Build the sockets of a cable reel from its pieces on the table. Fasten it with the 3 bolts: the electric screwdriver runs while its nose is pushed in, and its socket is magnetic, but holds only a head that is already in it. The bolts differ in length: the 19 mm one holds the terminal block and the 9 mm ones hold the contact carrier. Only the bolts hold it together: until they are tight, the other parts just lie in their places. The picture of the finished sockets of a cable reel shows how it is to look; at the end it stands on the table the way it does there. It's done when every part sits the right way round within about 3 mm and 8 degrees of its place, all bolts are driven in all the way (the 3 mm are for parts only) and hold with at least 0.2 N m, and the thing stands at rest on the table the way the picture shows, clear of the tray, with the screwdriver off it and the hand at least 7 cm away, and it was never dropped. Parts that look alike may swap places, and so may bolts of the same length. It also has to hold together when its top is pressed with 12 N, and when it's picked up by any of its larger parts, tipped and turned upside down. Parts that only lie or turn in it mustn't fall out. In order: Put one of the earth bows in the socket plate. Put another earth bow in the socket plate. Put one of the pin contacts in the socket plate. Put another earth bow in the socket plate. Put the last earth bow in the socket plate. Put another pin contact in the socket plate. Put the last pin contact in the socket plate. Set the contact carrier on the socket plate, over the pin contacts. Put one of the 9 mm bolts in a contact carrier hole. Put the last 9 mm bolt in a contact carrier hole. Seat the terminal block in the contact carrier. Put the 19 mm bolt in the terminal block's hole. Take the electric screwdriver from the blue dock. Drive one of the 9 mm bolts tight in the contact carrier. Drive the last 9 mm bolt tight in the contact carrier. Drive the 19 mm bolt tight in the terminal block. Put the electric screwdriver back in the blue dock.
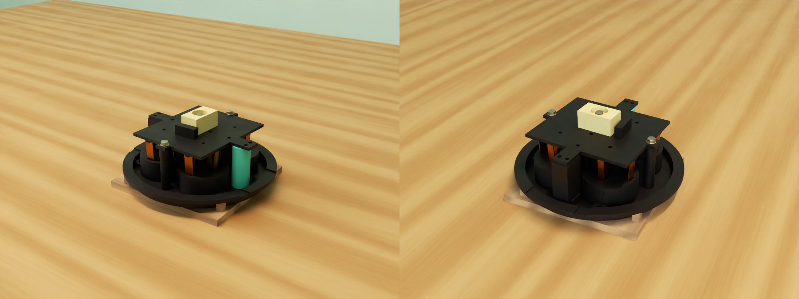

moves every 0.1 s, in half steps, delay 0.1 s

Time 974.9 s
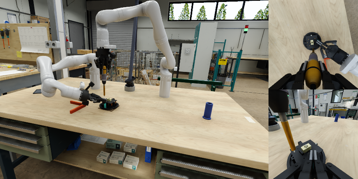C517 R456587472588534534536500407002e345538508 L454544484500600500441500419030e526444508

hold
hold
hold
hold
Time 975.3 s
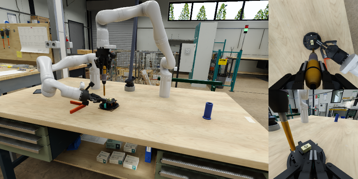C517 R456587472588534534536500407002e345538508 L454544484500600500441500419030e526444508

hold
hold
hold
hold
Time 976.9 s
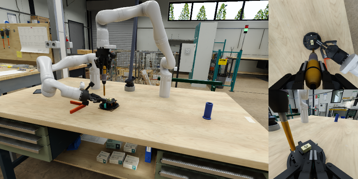C517 R456587472588534534536500407002e345538508 L454544484500600500442500419030e526444508

hold
hold
hold
hold
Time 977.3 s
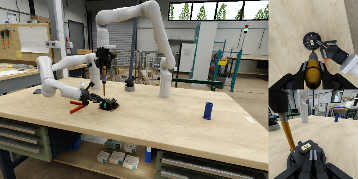C517 R456587472588534534536500407002e345538508 L454544484500600500441500419030e526444508

hold
hold
hold
hold
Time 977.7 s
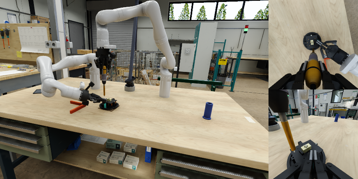C517 R456587472588534534536500407002e345538508 L454544484500600500441500419030e526444508

hold
hold
hold
hold
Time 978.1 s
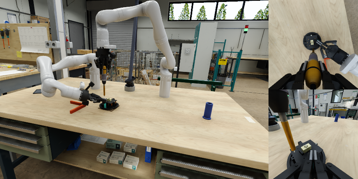C517 R456587472588534534536500407002e345538508 L454544484500600500441500419030e526444508

hold
hold
hold
hold
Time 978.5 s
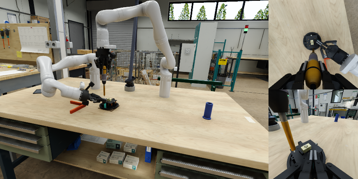C517 R456587472588534534536500407002e345538508 L454544484500600500441500419030e526444508

hold
hold
hold
hold
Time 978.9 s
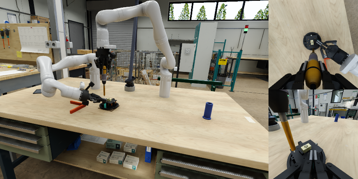C517 R456587472588534534536500407002e345538508 L454544484500600500442500419030e526444508

hold
hold
hold
hold
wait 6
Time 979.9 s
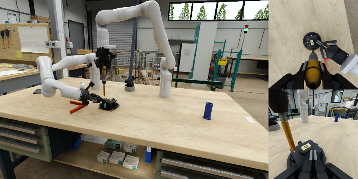C517 R456587472588534534536500407002e345538508 L454544484500600500441500419030e526444508

hold
hold
hold
hold
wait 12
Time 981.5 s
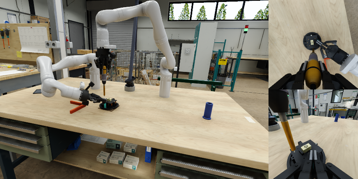C517 R456587472588534534536500407002e345538508 L454544484500600500441500419030e526444508

L500500502
L499506504
L497512505
L494518507
L494518507
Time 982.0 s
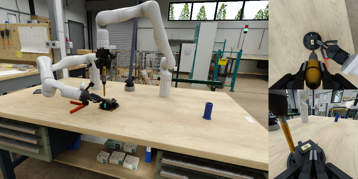C517 R456587472588534534536500407002e345538508 L454545485500600500441500419030e525444508

L497514503
L500508500
hold
hold
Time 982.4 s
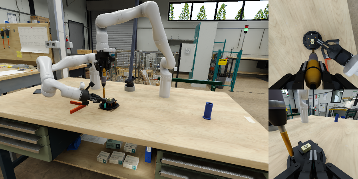C517 R456587472588534534536500407002e345538508 L453549485500600500441500419030e524445508

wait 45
R498510500
hold
hold
hold
hold
R498508500
hold
hold
hold
hold
hold
hold
hold
hold
hold
hold
hold
hold
hold
hold
hold
hold
hold
L498500500
hold
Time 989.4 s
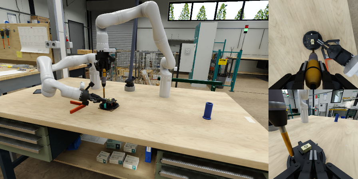C517 R456587472588534534536500407002e346538508 L453549485500600500441500419030e524445508

hold
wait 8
L502498500
hold
hold
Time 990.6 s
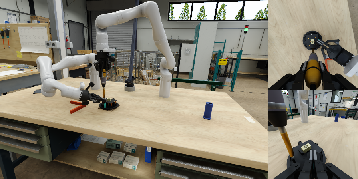C517 R456587472588534534536500407002e346538508 L453549485500600500441500419030e524445508

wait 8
L498498500
hold
hold
hold
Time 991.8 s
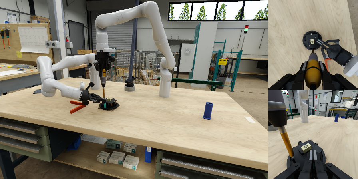C517 R456587472588534534536500407002e346538508 L453549485500600500442500419030e524445508

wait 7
L502498500
hold
hold
hold
hold
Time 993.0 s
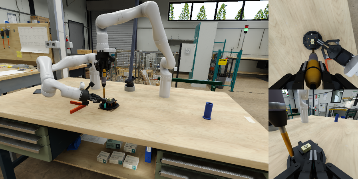C517 R456587472588534534536500407002e346538508 L453549485500600500441500419030e524445508

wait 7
L499498498
hold
hold
hold
hold
hold
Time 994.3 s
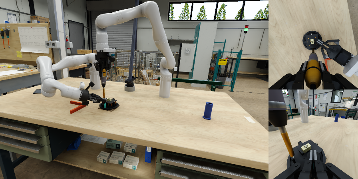C517 R456587472588534534536500407002e346538508 L453549485500600500441500419030e524445508

hold
hold
hold
L500502500
L500504500
L500506500
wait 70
L500498500
L502490500
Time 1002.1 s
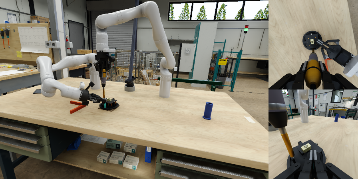C517 R456587472588534534536500407002e346538508 L453549485500600500441500419030e524445508

L502480499
L503470497
L505474495
L507484496
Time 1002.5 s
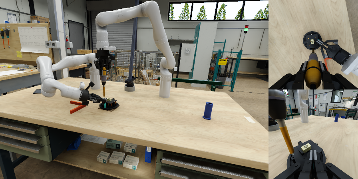C517 R456587472588534534536500407002e346538508 L453545485500600500441500419030e525444508

hold
L500496500
hold
hold
hold
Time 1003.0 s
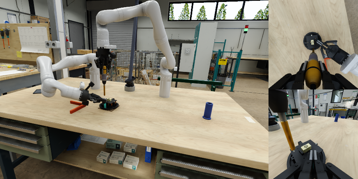C517 R456587472588534534536500407002e346538508 L454544484500600500442500419030e526444508

hold
hold
hold
hold
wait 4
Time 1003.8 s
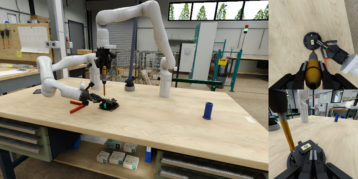C517 R456587472588534534536500407002e346538508 L454544484500600500441500419030e526444508

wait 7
R498510500
hold
hold
R498510500500500502500
hold
hold
